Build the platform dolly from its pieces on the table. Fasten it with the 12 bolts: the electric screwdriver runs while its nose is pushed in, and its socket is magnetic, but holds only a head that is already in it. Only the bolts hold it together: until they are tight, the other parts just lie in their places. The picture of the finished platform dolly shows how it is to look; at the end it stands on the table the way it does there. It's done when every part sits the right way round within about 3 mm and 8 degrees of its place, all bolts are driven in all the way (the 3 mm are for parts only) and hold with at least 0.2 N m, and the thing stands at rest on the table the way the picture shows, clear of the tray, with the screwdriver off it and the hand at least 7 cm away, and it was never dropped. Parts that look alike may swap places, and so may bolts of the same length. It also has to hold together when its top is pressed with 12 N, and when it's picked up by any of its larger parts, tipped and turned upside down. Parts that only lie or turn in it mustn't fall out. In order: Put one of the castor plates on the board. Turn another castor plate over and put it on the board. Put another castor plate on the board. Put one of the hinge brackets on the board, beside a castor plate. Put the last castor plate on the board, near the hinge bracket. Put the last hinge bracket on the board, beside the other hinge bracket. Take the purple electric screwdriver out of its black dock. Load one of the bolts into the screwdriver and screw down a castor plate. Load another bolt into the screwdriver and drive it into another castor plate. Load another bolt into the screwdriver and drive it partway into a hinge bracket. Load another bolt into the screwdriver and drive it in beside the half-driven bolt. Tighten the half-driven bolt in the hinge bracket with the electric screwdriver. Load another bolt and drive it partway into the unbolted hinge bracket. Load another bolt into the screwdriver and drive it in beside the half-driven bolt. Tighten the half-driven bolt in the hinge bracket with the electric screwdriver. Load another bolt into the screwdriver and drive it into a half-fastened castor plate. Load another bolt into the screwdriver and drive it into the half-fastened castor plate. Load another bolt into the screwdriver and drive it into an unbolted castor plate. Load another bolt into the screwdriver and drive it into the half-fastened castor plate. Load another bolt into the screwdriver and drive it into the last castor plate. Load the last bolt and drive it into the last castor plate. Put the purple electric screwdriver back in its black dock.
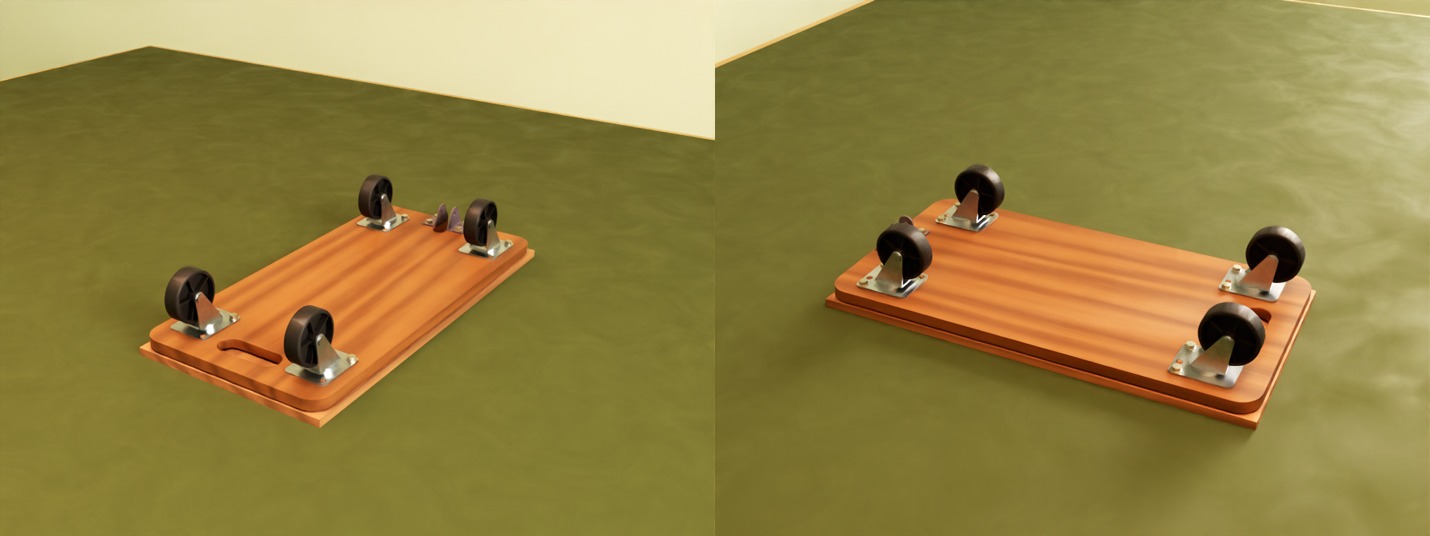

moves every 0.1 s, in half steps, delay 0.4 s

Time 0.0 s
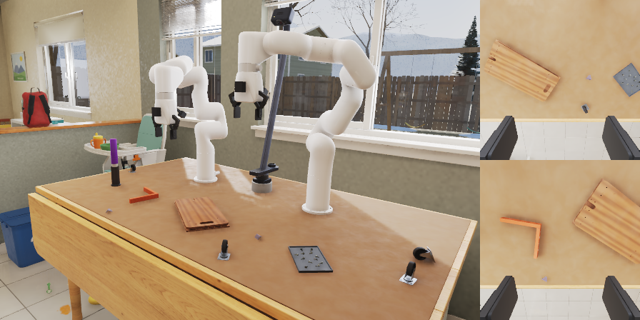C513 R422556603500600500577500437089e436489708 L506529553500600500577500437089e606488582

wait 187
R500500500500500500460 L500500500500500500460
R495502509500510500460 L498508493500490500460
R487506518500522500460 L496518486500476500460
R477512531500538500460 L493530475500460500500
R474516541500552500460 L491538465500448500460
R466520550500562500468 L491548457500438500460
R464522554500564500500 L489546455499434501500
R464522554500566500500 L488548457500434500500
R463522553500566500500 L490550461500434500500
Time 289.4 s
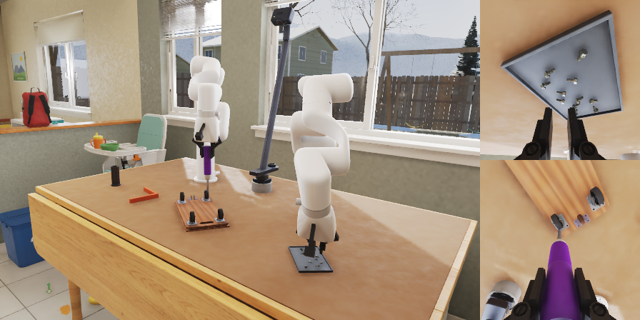C513 R466573602500600502403500525032e461486705 L559615479517589541408500538017e565501541

hold
hold
hold
R500508503
hold
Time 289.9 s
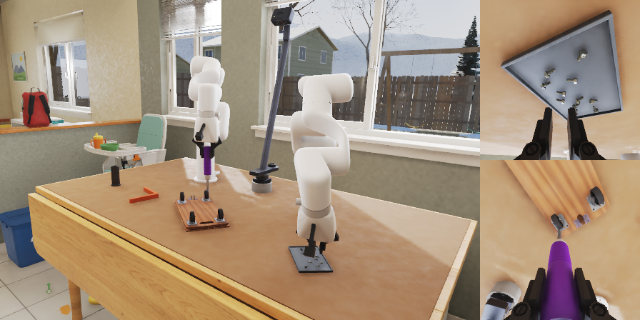C513 R466573602500600502403500524032e460486705 L559615479517589541408500538017e565501541

hold
R500508503
L500506500500502500500
L500516500500508500500
L499520501500510500500
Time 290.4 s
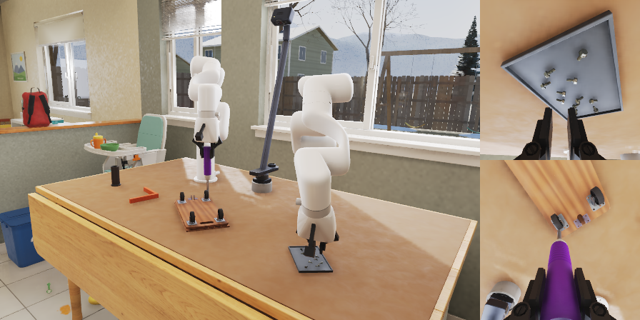C513 R466573602500600501403500525032e461486705 L559615479517589541408500538017e565501541

R499508501 L497516500500506500500
L499510499
R500508503 L500508500
L500506500
L500506500
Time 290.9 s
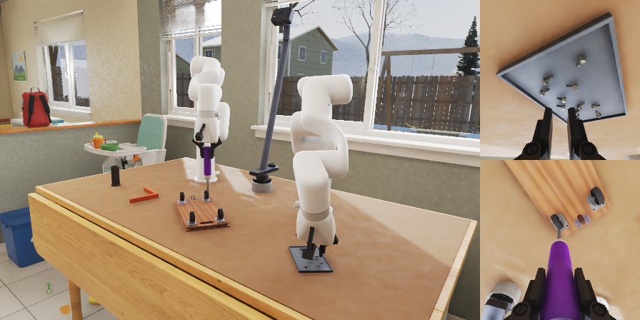C513 R466573602500600501403500524032e461486705 L559618479519589540410500543017e565502540

L500506500
R500508503 L500506500
hold
hold
R499508501
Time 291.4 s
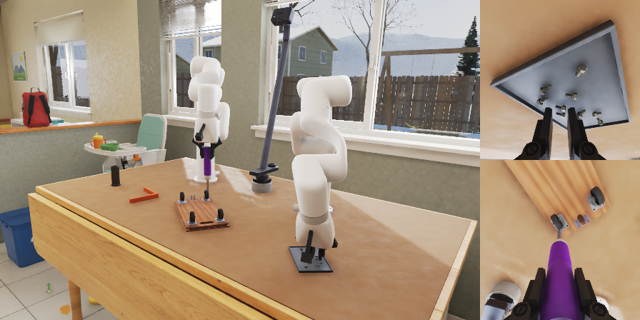C513 R466573602500600501403500524032e461486705 L559620479520589540410500543017e564503539

hold
hold
R500508503
hold
hold
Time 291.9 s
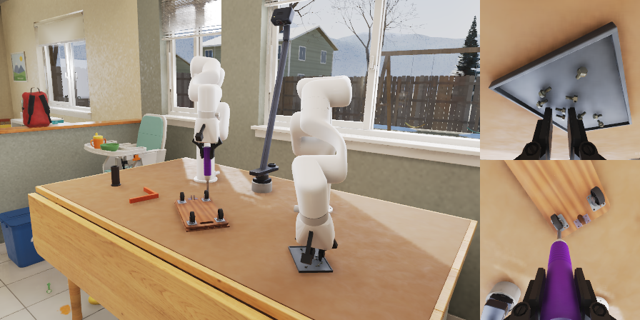C513 R465574602500600501403500524032e460486705 L559620479520589540410500543017e564503539

hold
R500508503
hold
R499508501
L500502500500502500492
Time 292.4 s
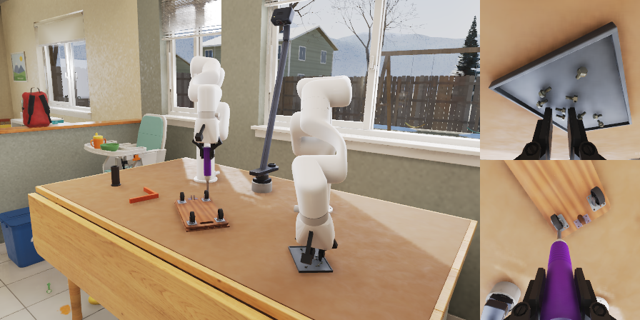C513 R465574602500600501403500524031e460486705 L559620479520590540410500543017e564503539

hold
R500510503 L500502500500500500500
hold
hold
hold
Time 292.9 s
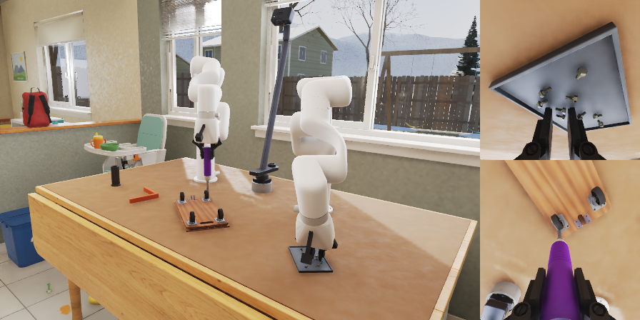C513 R466574602501600502403500524031e460486705 L559620479520589540410500544017e564503539

hold
hold
hold
hold
hold
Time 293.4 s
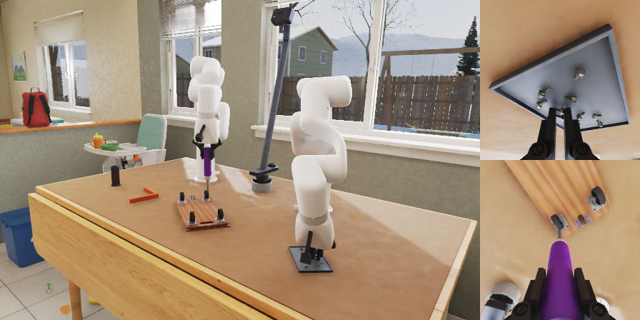C513 R466574602500600502403500524031e460486705 L559620478520590540410500544009e564503539

hold
L501490501
L499476504500498500500
L488472513500492500500
L474480528500486500500
L505506494500504500500
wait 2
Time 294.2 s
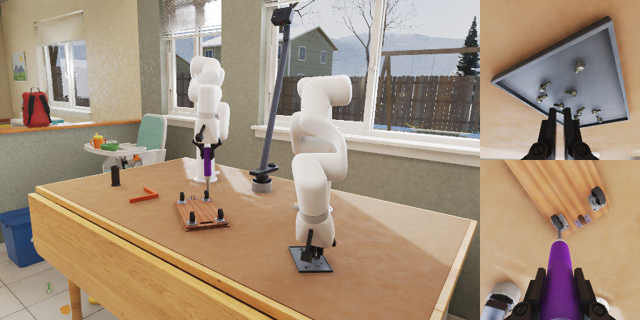C513 R466574602500600501403500524031e460486705 L558617479519590540409500542008e565501541

hold
L500500500
hold
hold
hold
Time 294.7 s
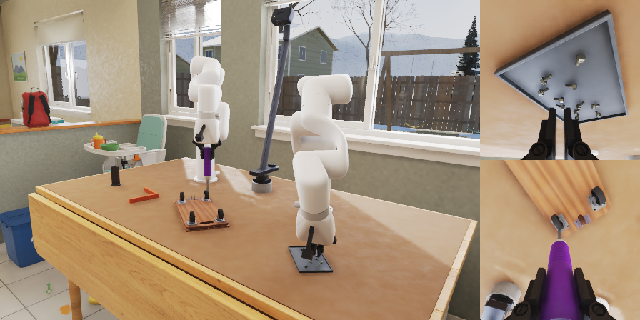C513 R466574602500600501403500524031e460486705 L558617479519590540410500543008e565501541

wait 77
L497500503496492502500
L493498505493480502500
L489494509487466505500
L484492515483454506500
L484492518480446504500
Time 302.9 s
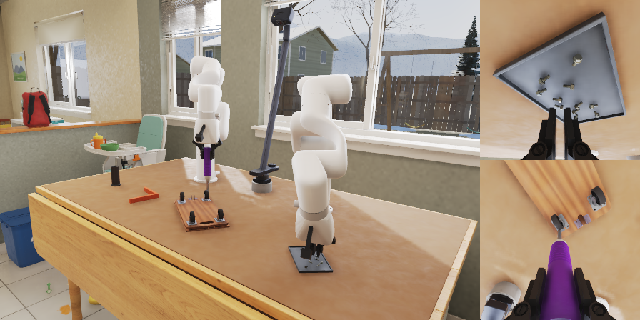C513 R466574602500600502403500524031e460486705 L558617479519590540409500542008e565501541

L482496516479446502500
L482498516477446498500
L484500518479444497500
L480500517477444495500
L482502514478446494500
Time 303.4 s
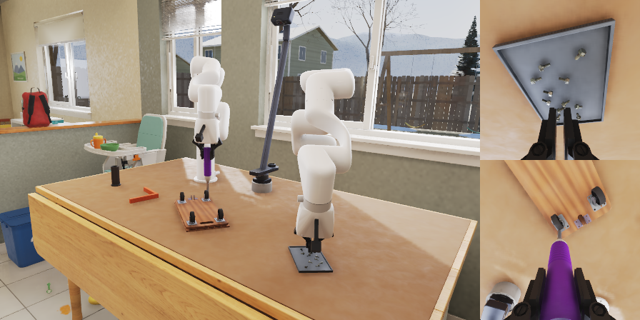C513 R466574602501600502403500524031e460486705 L554615483502595530400500504008e569494551

L481502515481446491500
L487504515482450490500
L489502512487462491500
L491504510491474495500
L496502504494486497500
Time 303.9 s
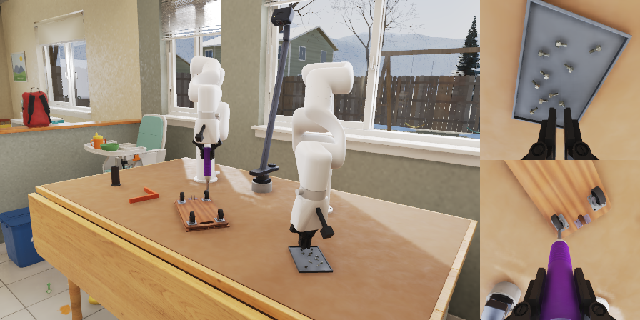C513 R466574602500600502403500524031e460486705 L549615487495599509411500454008e571489562

hold
hold
hold
hold
hold
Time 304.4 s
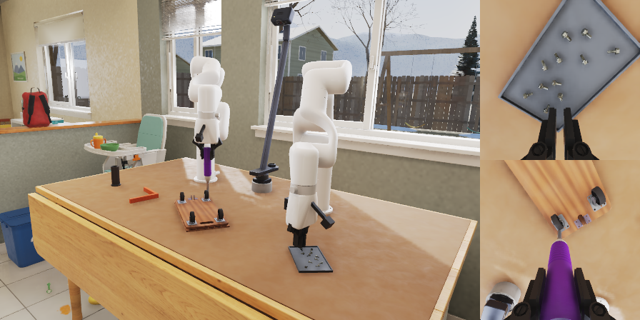C513 R466574602500600501403500524031e460486705 L547616489500600500427499431008e572488565

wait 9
L500500500501498499504
L500504497501488499500
L501508493500478500500
L502514491500472500500
L502514491500468500500
L503514494500476500500
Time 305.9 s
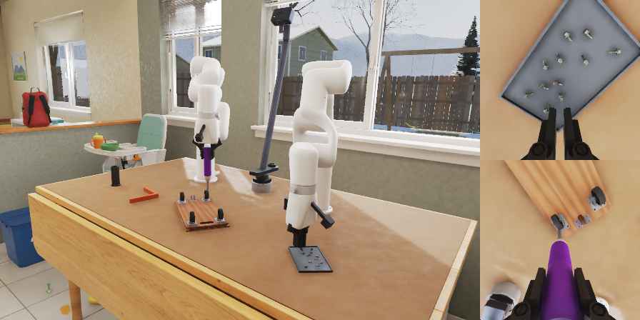C513 R466574602501600501403500524031e460486705 L547616489500600500428500431008e571488564

L504510496500488500500
L501508499500496500500
L500506500
L500506500
L500504500
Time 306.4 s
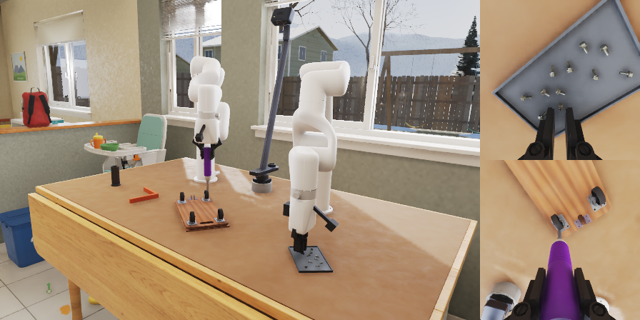C513 R466574602500600501403500524031e460486705 L548620487500600500446500416012e569489561

L500504500
L499504501
hold
hold
hold
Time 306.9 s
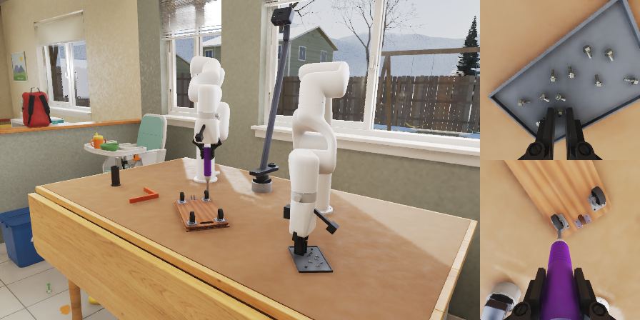C513 R466574602500600501403500524031e460486705 L548621487500600500447500415012e568490560

hold
hold
L500502500
hold
hold
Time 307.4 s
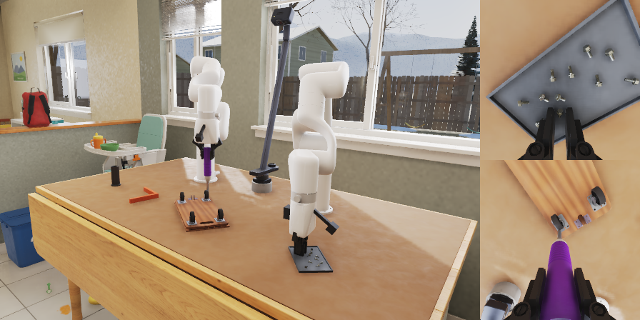C513 R466574602500600501403500524031e460486705 L548621487500600500447500415012e568490560

hold
hold
L500502500500500500494
hold
hold
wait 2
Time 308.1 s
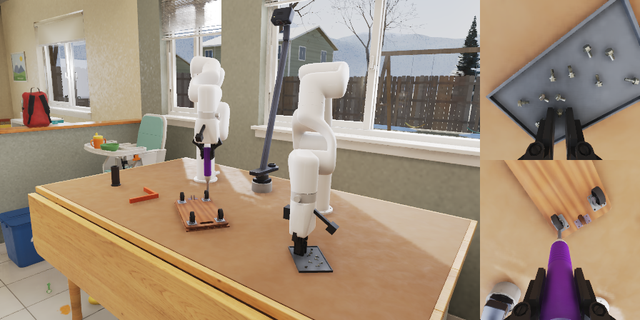C513 R466574602500600501403500524031e460486705 L548621487500600500447500415012e568490560

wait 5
L500494500
L501480499
L497470500500506500500
L490478508500518500500
L483490519500534500500
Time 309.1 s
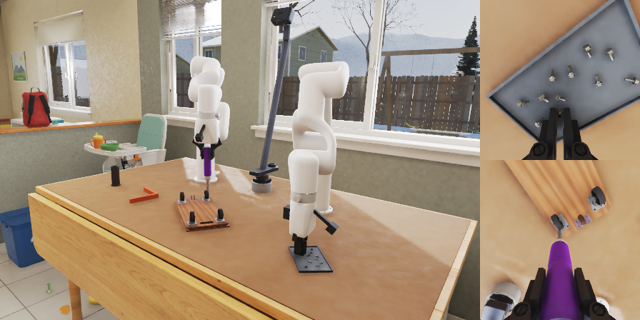C513 R466574602500600501403500524031e460486705 L548621487500600500447500415007e568490560

L477498531500550500500
L472500537500562500500
L471500538500564500500
L469498537500564500500
L468500536500564500500
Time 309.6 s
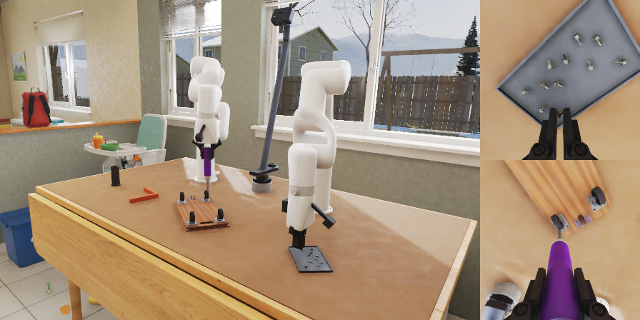C513 R466574602501600501403500524031e460486705 L546617490500600500432500426007e571488565

L469502537500564500500
L469500534500562500500
L470502533500556500500
L477508525500544500500
L487514518503530500500
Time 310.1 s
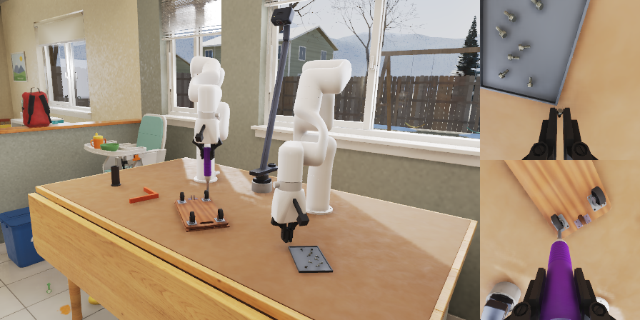C513 R466574602500600501403500524031e460486705 L537617500500600499402500479007e572486570

L495516509501514501500
L500514500
L503514500
L501510499
L500506500
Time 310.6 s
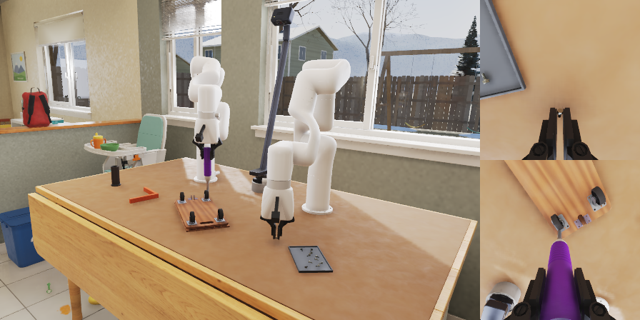C513 R466574602500600501403500524031e460486705 L531619507500600500402500520007e571486570

L500506500
L500506500
L500504500
hold
hold
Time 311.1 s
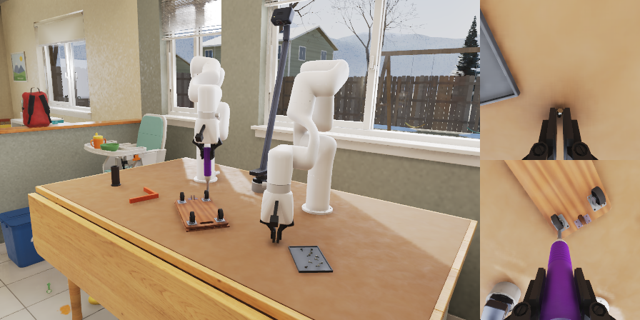C513 R466574602500600501403500524031e460486705 L532621507500600500402500520007e570487568

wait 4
L500498500499500499505
hold
hold
hold
L500500500500502500500
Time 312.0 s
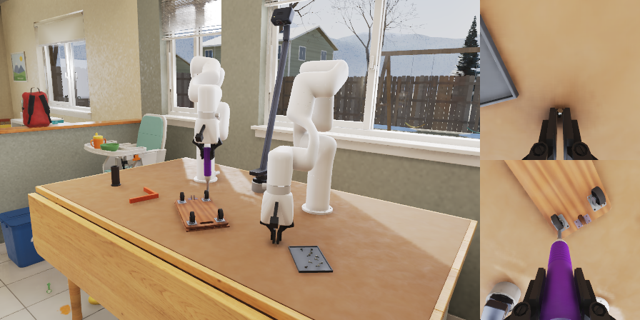C513 R466574602500600501403500524031e460486705 L532622507500600499402500520007e569487568

L501496501500506500500
L503492503500512500500
L504496504500514500500
L505502507501512499500
L505504507501508499500
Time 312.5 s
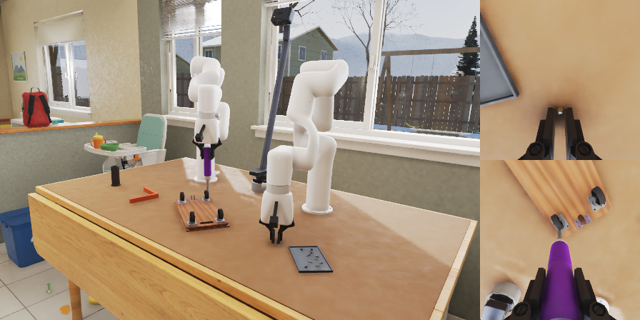C513 R466574602500600501403500524031e460486705 L532622507500600499402501522012e570487568

hold
L501504501
L499506501
hold
hold
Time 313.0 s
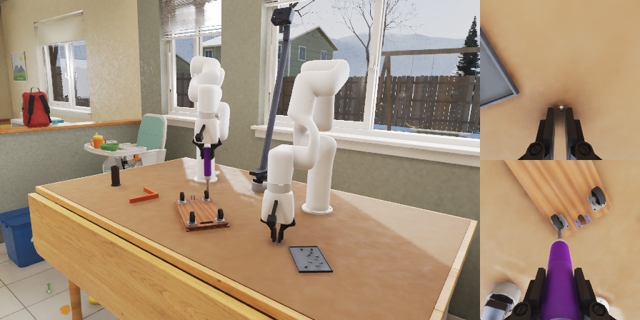C513 R466574602500600501403500524031e460486705 L533622508501600500405501531012e571487569

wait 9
L500502500
hold
hold
L500502500500500500489
hold
hold
hold
hold
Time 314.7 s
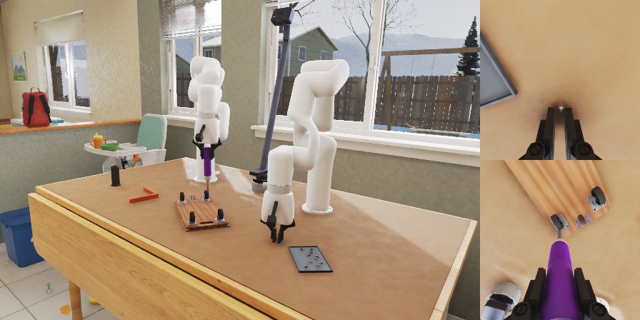C513 R466574602500600501403500524031e460486705 L533622508501600500405501531011e570487569

hold
hold
L501496499
L501490499
L500488497
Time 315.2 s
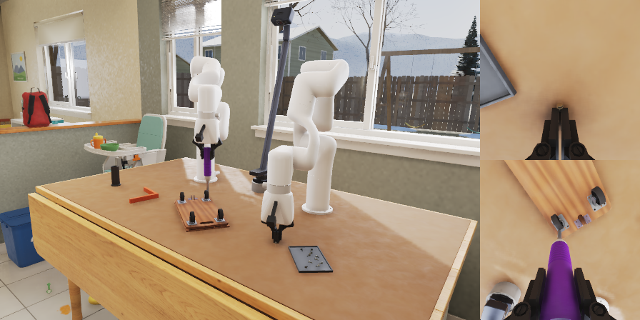C513 R466574602500600501403500524031e460486705 L532622509501600499405501531002e570487569

L499490499
L500494500
hold
hold
hold
